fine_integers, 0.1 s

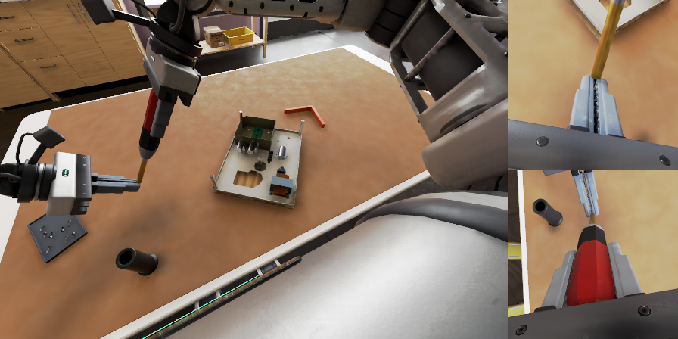R 416 24 1038, -6 57 -82, 100 9 -1, 31. L 406 130 911, 6 -72 -69, -100 -8 1, 2. Base. Head -25 54. Camera 106 -31 1251, 53 -25 -81, -42 -91 0
41585,2377,103835,-17803,-19425,-5533,3085,40579,12966,91081,18282,-16752,7761,224,0,0,0,-4372,9439

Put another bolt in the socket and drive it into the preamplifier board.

41484,2559,103637,-17789,-19392,-5576,25,40563,12688,91396,18179,-16703,7872,0,12,-1,1,-4353,9439
